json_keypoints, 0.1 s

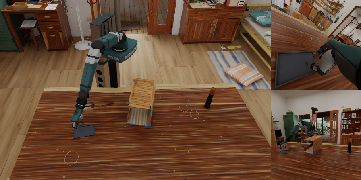R 145 -723 48, 15 -16 -98, -9 -99 14, 0, tips 18 35 106, 18 59 108, 6 42 73. Base. Camera 928 -1337 1282, -34 64 -69, 88 48 1
{"arm": {"points": [127.6, -704.1, 164.8, 146.2, -712.7, 46.2, 144.3, -732.7, 49.1], "thumb": [17.5, 35.2, 106.4], "index": [18.4, 58.8, 107.8], "middle": [6.5, 42.4, 72.9]}, "base": [0.0, 0.0, 0.000]}

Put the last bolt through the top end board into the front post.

{"arm": {"points": [135.8, -708.5, 160.0, 142.0, -713.3, 39.7, 142.8, -736.9, 43.0], "thumb": [17.6, 33.4, 106.4], "index": [18.4, 60.0, 107.8], "middle": [6.4, 42.8, 73.6]}}
